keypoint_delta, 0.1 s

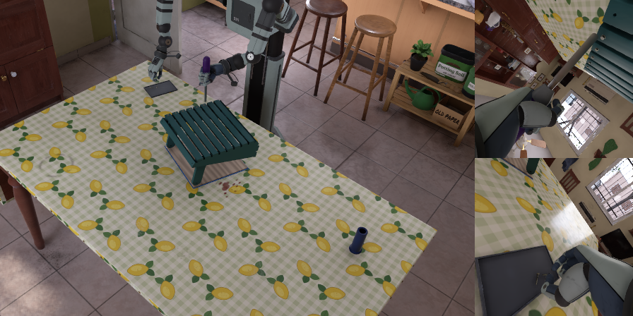R -315 1402 2035, 1 100 0, -52 0 -85, 2, tips 15 29 90, 15 51 91, 5 36 62, -8 34 55. L -69 1132 1641, -36 9 -93, 93 -7 -36, 0, tips 29 -53 87, 17 -30 59, 5 -29 58, -8 -27 54. Base. Camera 1449, 5 69 73, 100 -7 0

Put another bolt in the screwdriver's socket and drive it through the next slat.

R500500500499499495499499506t500500500i500500500m500500500r500500500 L500499500500501501500501501t499499499i502492490m500491493r499492490 B500500500
